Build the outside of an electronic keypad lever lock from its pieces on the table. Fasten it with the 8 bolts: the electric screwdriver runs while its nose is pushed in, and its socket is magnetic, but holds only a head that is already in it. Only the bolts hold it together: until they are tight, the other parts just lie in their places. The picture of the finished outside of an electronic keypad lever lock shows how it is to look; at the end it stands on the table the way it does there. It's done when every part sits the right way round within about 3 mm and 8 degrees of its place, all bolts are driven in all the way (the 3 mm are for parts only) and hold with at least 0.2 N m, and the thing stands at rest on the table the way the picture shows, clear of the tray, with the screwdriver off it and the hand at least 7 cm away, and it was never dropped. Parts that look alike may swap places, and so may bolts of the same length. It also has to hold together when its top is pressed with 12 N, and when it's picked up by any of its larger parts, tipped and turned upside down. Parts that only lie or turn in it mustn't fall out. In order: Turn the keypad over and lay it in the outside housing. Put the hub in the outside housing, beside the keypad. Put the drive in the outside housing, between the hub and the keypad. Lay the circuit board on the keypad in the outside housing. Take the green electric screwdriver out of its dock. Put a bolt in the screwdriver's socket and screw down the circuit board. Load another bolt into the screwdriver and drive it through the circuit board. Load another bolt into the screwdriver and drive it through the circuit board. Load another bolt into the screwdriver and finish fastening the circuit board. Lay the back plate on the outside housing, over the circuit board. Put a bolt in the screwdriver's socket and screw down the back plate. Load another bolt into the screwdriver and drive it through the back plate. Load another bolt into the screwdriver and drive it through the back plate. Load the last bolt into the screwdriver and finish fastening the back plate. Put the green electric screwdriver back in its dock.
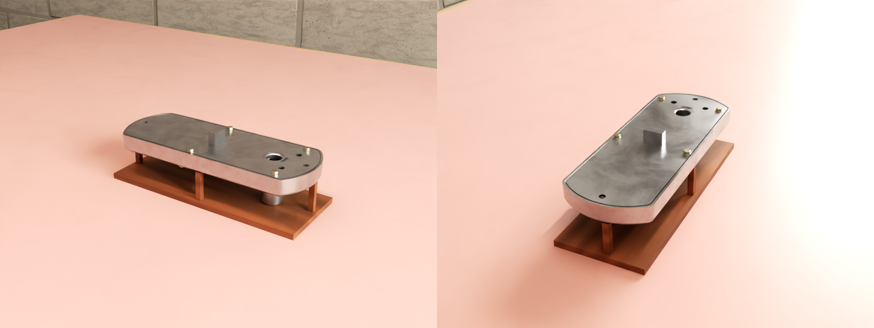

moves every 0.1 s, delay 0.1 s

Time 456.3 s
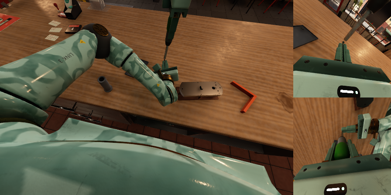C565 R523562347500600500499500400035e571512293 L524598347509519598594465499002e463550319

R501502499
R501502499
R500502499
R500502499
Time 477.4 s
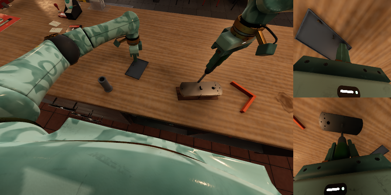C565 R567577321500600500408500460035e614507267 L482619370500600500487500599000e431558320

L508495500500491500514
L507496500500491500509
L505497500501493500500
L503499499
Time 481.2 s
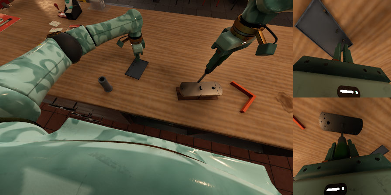C565 R567577321500600500408500460035e614507267 L486617370500600501474499597008e433556320

L498502499499498499500
L498503499499497499500
L498504499500498500500
L499504499
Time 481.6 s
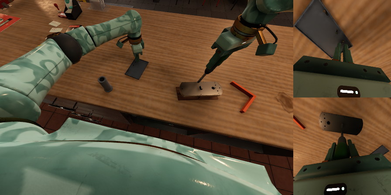C565 R567577321500600500408500460035e614507267 L485619370500600500471501596008e433557320

L500504499
L500504499
hold
L500501500
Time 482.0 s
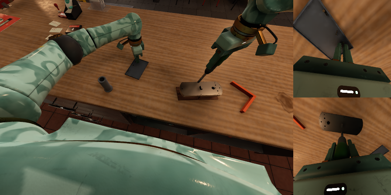C565 R567577321500600500408500460035e614507267 L485621370500600500470500595008e433558320

L500501500500500500492
hold
hold
hold
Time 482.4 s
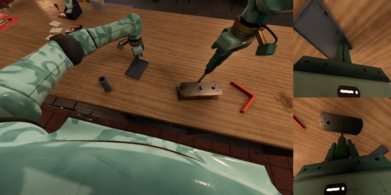C565 R567577321500600500408500460035e614507267 L485621370500600500470500596002e433558320

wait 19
R499499499
R499500499
R499500499
R498500499
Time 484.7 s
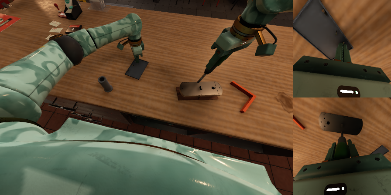C565 R567577321500600500408500460035e614507267 L485621370500600500470500596002e433558320

R499500499
R501500500
R503499501
hold
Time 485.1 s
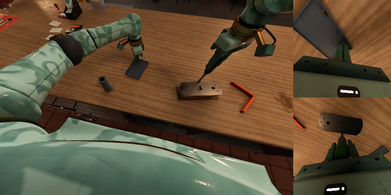C565 R567577321500600501408500460035e614507268 L485621370500600500470500596002e434558320

R501500499
R500500498
R499499498
R499499499
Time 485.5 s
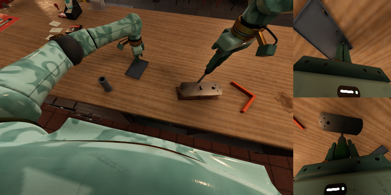C565 R568578321499600501408499460035e615508267 L485621370500600500470500596002e434558320

R499499501
R499500502
hold
R500499499
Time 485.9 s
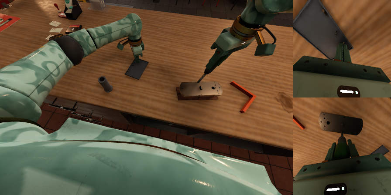C565 R567578321500600500408500460035e614507268 L485621370500600500470500596002e433558320

L500500499
R500499499
hold
hold
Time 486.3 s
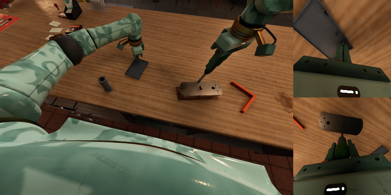C565 R567577321500600500408500460035e614507268 L485621370500600500470500596002e433558320

hold
hold
R500501499
R500502499
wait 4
Re505515502
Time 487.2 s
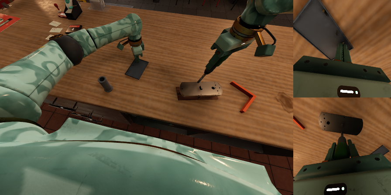C565 R567578321500600501408500460035e614508268 L485621370500600500470500596002e433558320

R500502500 L500498500
R500503500 L500495500
L500489500
L500482499501500500500
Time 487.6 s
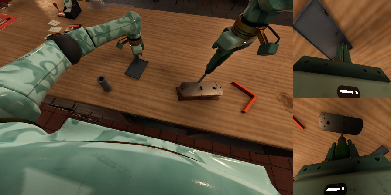C565 R567576320500600500408500460035e615510267 L485619369500600500470500595002e432557320

L503480498503503502500
R500503499 L506481496506507505500
R500503499 L510484493510512509500
L515489489514517512500
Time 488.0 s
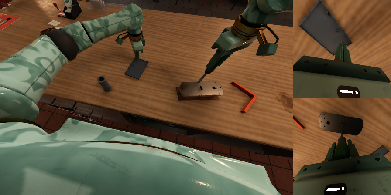C565 R567577320500600500408500460035e615510267 L486612369498600503474496596002e431553321

L518493488517520514500
L520494487518521515500
R500503500 L521494487519521515500
L521493488519521515500
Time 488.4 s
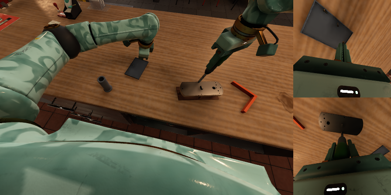C565 R567577320500600501408500460035e615510267 L494607363482593533508468594002e435552322

R500503499 L521493487518522515500
L521493487518521515500
L522493487519521515500
L523492486519522515500
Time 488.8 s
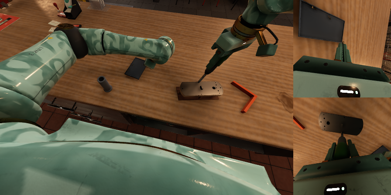C565 R567577320500600501408500460035e615510267 L503604358479574564546450573002e443552322

L524492485519522515500
L525492485519521515500e521499496
R500503500 L525492484519521515500
L525491483519522515500
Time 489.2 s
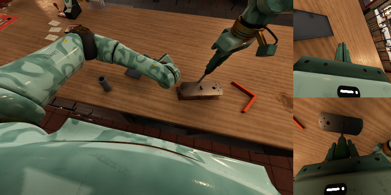C565 R567577321500600501408500460035e615510267 L514601351490547588577448537002e453553321

L523492485517520514500
L519493488514516511500
R500503499 L513495492509511508500
L507496496505506504500
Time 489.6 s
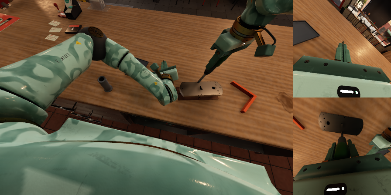C565 R567578321500600500408500460035e615511268 L523598346508525596591460502002e460552319

L503497498502503502500
L501498499
hold
L500499500
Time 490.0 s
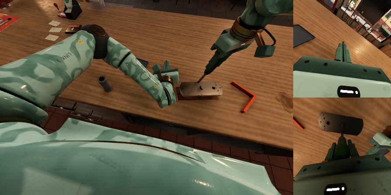C565 R567578321500600501408500460035e615511268 L526597344516519597594466491002e461550319

hold
hold
R500503500
hold
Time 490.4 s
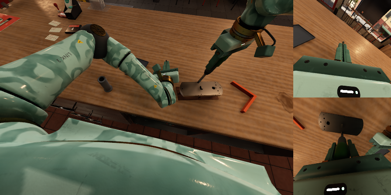C565 R567578321500600501408500460035e615511268 L526596344516519597593466492002e461550320

hold
hold
R500503499
hold
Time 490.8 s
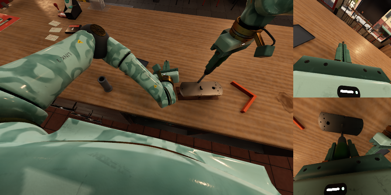C565 R567578321500600500408500460035e615511268 L526596344516519597593465492002e461550320

hold
hold
hold
hold
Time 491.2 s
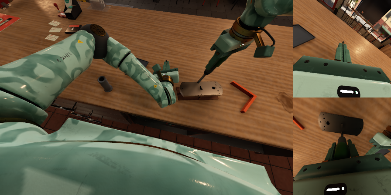C565 R567578321500600501408500460035e615511268 L526596344516519597593465492002e461550320

hold
hold
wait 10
R500502500
R500500500500499500500
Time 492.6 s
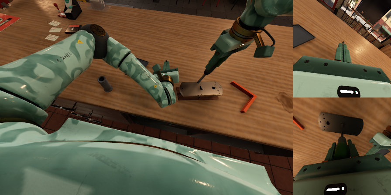C565 R567578321500600501408500460035e615511268 L526596344516519597593465492002e461550320

R500499499500498500500
R500498499500497500500
R500498499
R500497499
